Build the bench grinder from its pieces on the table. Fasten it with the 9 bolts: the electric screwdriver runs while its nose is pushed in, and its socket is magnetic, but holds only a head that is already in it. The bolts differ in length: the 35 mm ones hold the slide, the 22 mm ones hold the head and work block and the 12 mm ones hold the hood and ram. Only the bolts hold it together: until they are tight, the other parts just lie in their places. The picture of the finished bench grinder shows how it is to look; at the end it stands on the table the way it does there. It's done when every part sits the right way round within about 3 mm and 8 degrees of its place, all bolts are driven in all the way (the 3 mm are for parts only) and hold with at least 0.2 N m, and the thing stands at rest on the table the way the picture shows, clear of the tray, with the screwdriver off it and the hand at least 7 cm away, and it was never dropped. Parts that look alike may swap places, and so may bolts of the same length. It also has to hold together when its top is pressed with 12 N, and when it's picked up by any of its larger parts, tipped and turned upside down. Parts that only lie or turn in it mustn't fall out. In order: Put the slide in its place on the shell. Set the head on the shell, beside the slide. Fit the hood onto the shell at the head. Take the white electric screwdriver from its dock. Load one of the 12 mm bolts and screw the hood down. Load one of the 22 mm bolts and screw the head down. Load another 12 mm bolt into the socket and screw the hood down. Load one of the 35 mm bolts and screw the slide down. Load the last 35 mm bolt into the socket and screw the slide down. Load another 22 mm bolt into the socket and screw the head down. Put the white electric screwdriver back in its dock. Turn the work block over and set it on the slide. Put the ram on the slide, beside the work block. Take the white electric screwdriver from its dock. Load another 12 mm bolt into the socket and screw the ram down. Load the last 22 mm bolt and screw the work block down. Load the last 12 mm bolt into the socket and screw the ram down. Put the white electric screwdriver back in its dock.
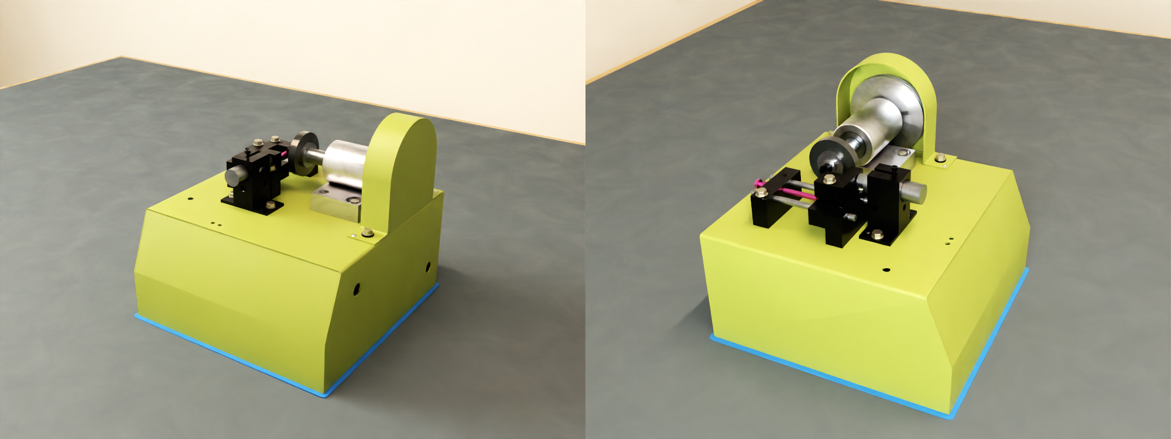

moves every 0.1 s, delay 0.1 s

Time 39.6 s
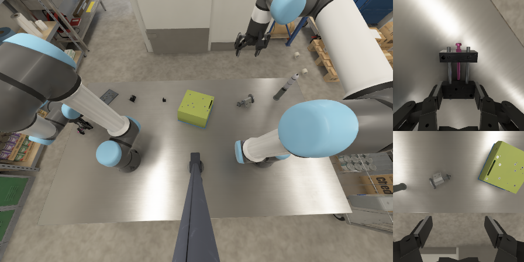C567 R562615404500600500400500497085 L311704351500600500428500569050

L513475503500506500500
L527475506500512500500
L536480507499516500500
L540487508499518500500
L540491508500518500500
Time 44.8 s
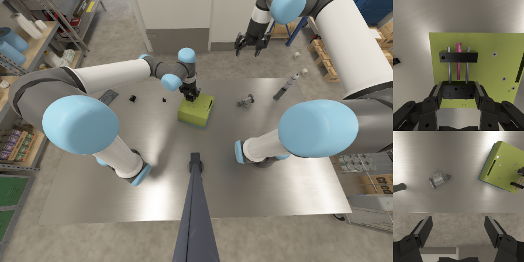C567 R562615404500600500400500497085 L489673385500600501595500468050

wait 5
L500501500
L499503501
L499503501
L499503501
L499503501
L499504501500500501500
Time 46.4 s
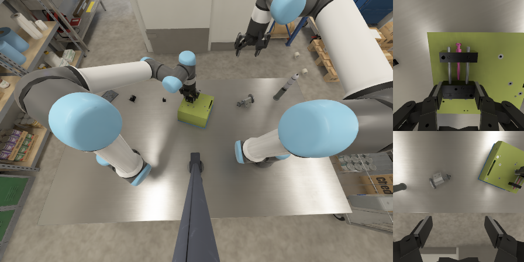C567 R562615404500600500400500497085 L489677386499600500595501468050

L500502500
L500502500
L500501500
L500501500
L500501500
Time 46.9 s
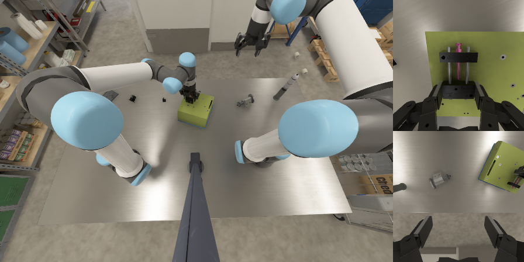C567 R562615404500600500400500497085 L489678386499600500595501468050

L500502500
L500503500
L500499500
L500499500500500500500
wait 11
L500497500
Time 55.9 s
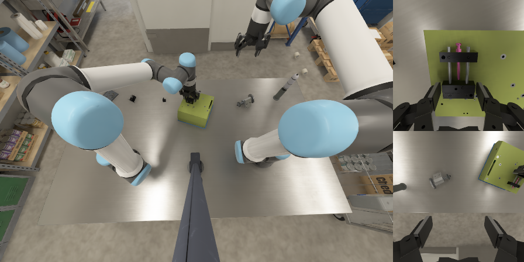C567 R563616404500600500400500497085 L489678386499600499595500468061

R516532497 L500475500
R519538496 L500474500
R521543495 L500477500
R521543495 L500482500
R521543494 L500486500
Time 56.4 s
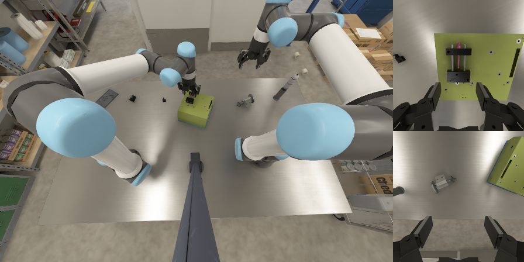C567 R572634402499600499400499497085 L489665386500600500595500468061

R521543494 L500492500
R522544495 L500497500
R520540496
R519537497
R516531498
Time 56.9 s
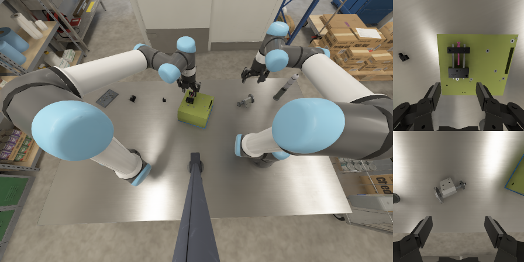C567 R584660399499600499400499497085 L489661386500600499595500468061

R513526498
R510520498
R508516498
R505509499
hold
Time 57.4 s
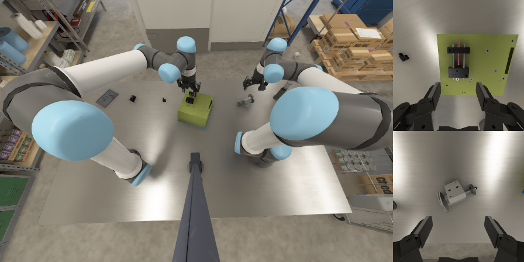C567 R590671398499600499400499497085 L489661386499600499595500468061

hold
hold
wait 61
R500501500499502499482
R500502502498508498500
R500503504496514497500
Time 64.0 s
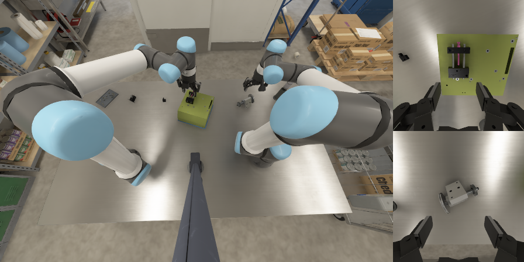C567 R590672398500600499400500498078 L489661386499600499595500468061

R501504506494520495500
R501504507493525493500
R501504508493527493500
R500505508493527493500
R500505507492527493500
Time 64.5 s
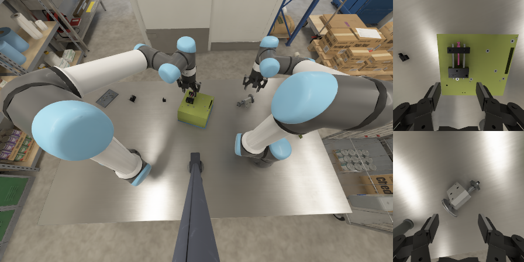C567 R591674401508599487408512537067 L489661386499600499595500468061

R501505507492528493500
R501505508492528493500
R500506508492527493500
R500507507493526493500
R501509504494523494500
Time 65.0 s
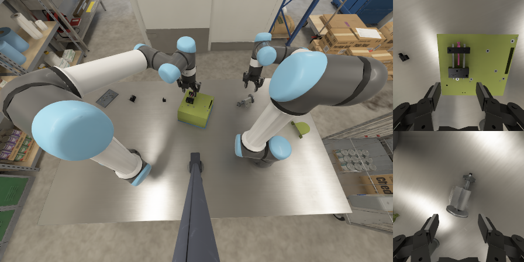C567 R591677405509594468441531574067 L489661386499600499595500468061

R501514500495519496500
R501518497496514497500
R501517495498507498500
R501513494
R501507496
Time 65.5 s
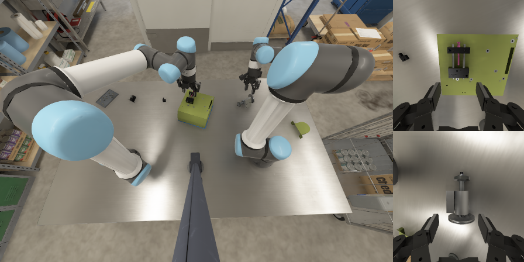C567 R591684405505590458469542585067 L489661386499600499595500468061

hold
hold
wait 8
R500501500
R499506498499500500500
R499512496
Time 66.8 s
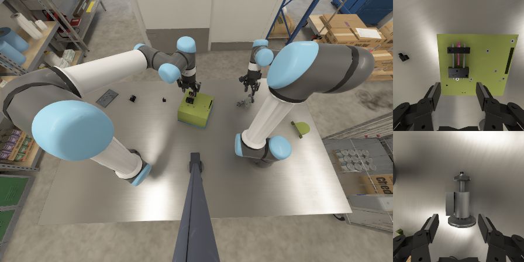C567 R592687404505590458469542585067 L489661386499600499595500468061

R500517493
R501518491
R501517492
R501517492
R501514493
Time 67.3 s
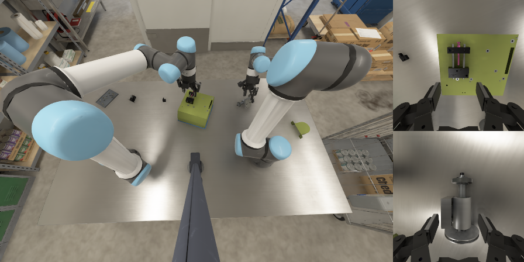C567 R592695401505590457469542585067 L489661386499600499595500468061

R501511495
R501506497
hold
hold
hold
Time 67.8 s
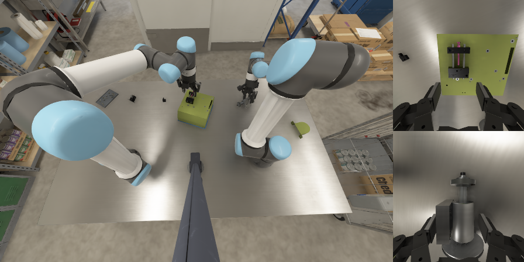C567 R592700398505590457469542585067 L489661386499600499595500468061

hold
R499500500500500500460
R499500500500500500460
R500500500500500500460
R500500500500500500490
R500500500500500500490
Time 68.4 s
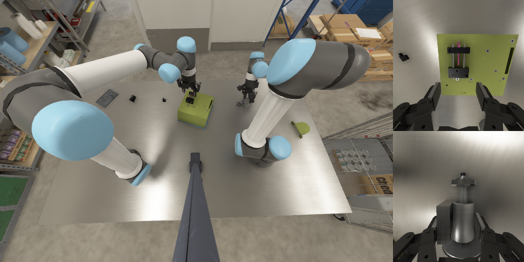C567 R592700398505590457469542585052 L489661386499600499595500468061

R500500500500500500490
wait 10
R500495500 L500498501499498500491
R498486501 L500495504495493501500
R492475501503501500500 L501491507492486503500
R481467499508504502500 L501488510488481504500
R471465498512506503500 L502485511486478505500
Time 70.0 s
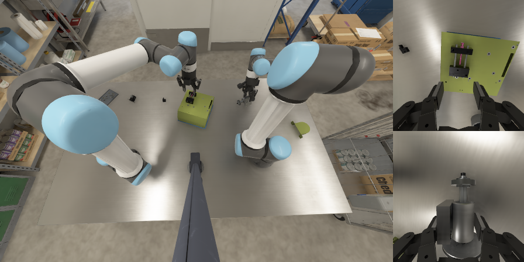C567 R589693398504592461470539587052 L489659388497600491598501482052

R465470498514506504500 L502485512485476505500
R463473498515506505500 L502484513484475505500
R462474498516507505500 L502484514483475505500
R463475498516507505500 L502483514484476505500
R463476498516507504500 L502483513484476505500
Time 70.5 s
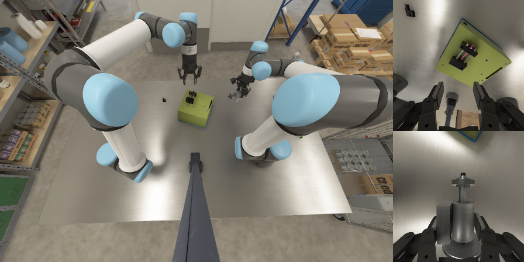C567 R570677397494599488480510597052 L490650395499593462596511526052

R462475498516507504500 L502483513484475505500
R461474498516507505500 L503484514483474505500
R462474498516506505500 L503484514483475505500
R462474498517506505500 L502484514483475505500
R463474498516507505500 L503483513484476504500
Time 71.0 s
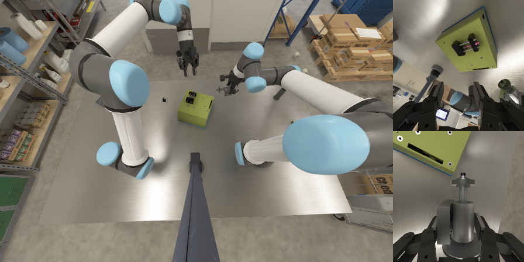C567 R549664396487597519493479598052 L491641402514579440573533560052

R462474497516507505500 L502483514484475504500
R461474498517507505500 L502483515483475505500
R463475498517506505500 L503484514484475505500
R463475497516506505500 L504485513484475504500
R466476497515506504500 L506486511485477504500
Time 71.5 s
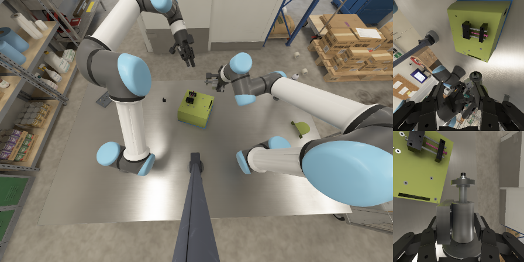C567 R528651395484585550508451587052 L493631409538563432535558573052

R470479498513505504500 L508492506487480503500
R474482499511504504500 L512499497490484502500
R479485499509504503500 L514506491493489502500
R485489499507503502500 L512508488
R490492499505501501500 L508506491
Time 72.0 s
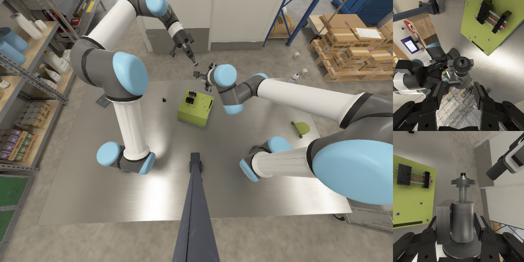C567 R514641394485572568519434573052 L498630409554553434511573567052

L503503496
hold
hold
hold
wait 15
L503503497
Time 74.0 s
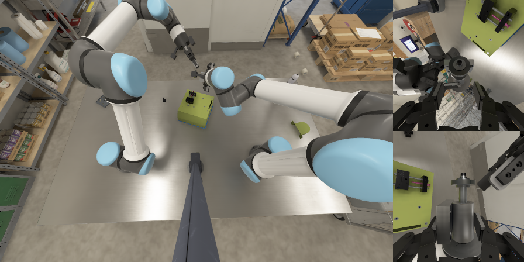C567 R512640394485570570519432571052 L500631407555553435511573568052

L508507493498500499500
L511509490
L511510488
L511510487
L511511487
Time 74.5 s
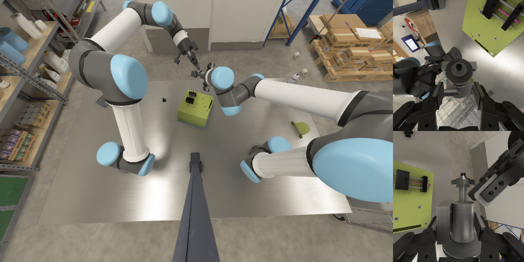C567 R512640394485570570519432571052 L505636402555551434511574566052

L510509488
L508507489
L505504494
hold
hold
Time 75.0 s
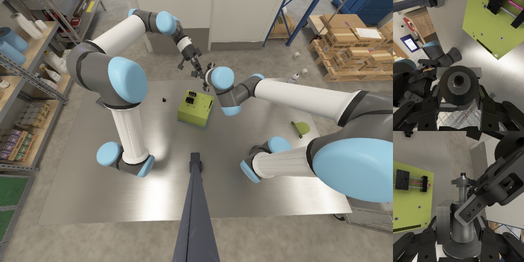C567 R512640394485570570519432571052 L509640397555551434511574566052

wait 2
L500500500500500500460
L500500500500500500460
L500500500500500500460
L500500499500500500462
hold
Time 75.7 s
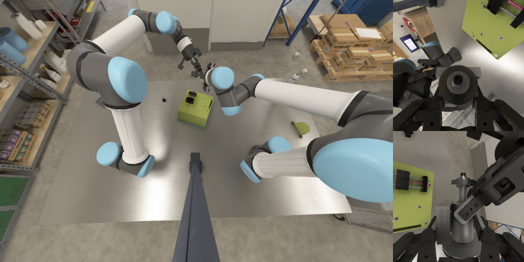C567 R512640394485570570519432571053 L509640397555551434511574566038

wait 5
R500500500500501500515
R500500500500501500511
hold
hold
hold
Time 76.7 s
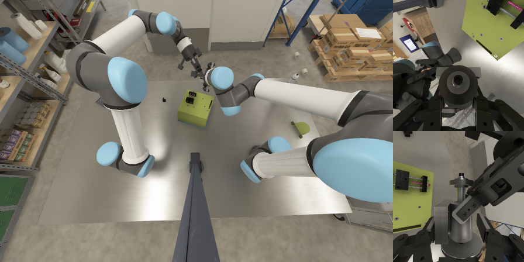C567 R512640394486570570520432571064 L509640397555551434511574567038

hold
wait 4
R501496497
R502492492
R503487487
R503484483
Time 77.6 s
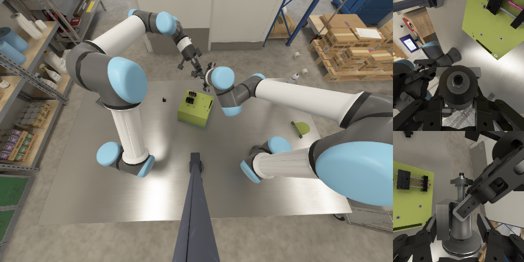C567 R513638392486570570520432571064 L509640397555551434511574567038

R503483483
R503486486500500500500
R502492492
R501497497
hold
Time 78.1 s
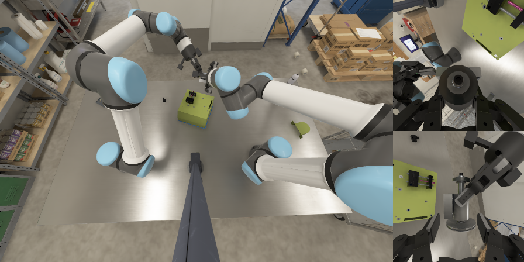C567 R514631385485569571520432571064 L509640397555551434511574567038

hold
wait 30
R500497497 L499499501
R501492492 L496498503502501499500
R503487487 L495501503506501498500
R503484484 L497506499511501496500
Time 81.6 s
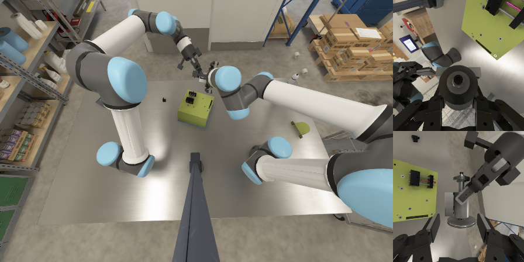C567 R514629383486569570520432571064 L508640398555552434512573568038

R503485485 L499512493514502495500
R503487488 L500514490515502495500
R502491491 L501515489516502495500
L501516489517503495500
L501516489517503495500
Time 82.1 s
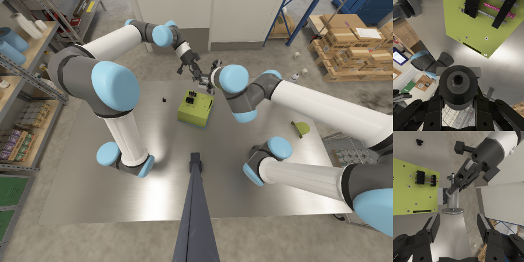C567 R516622376486569571520432571064 L508647394558563448521550584038

L501516490516502494500
L502516489516502494500
L501516489516502495500
L501516489516502495500
L501517490515502495500
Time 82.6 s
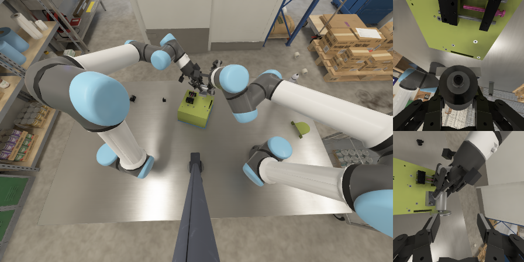C567 R516622376486570570520432571064 L508656389561570464529523593038

L501518491513502495500
L501520493510501496500
L501521495506501497500
L500518498
L500512499501500499500
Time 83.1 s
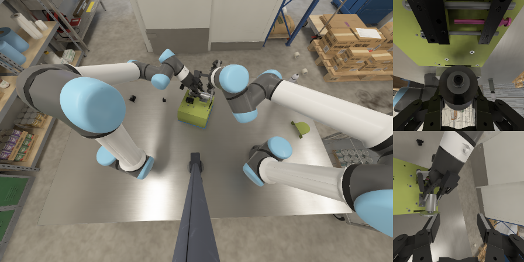C567 R516622376486569570520432571064 L509667385566572476533501595038

hold
hold
hold
hold
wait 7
L499501500
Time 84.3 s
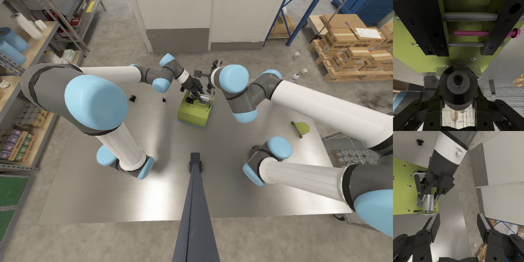C567 R516622376486569570520432571064 L509671384566572477533500595038

L499503500
L500504500
L500504500500500499500
L500503500
L499503500
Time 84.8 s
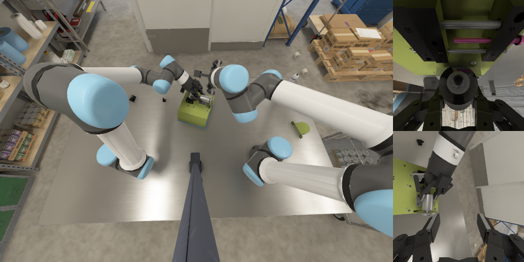C567 R516622376486569570520432571064 L509673384566571477533500595038

L499503500
L500503500
L500502500
L500501500
L500501500
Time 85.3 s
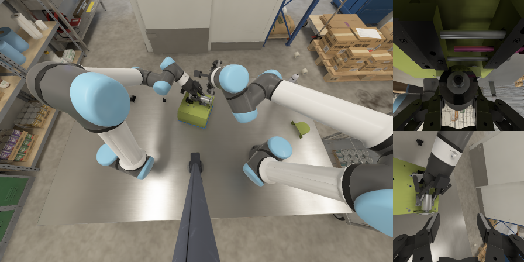C567 R516622376486569570520432571064 L509675384566571477533500595038

L500502500
L499502500
L499501500
L499502500
L500503500
hold
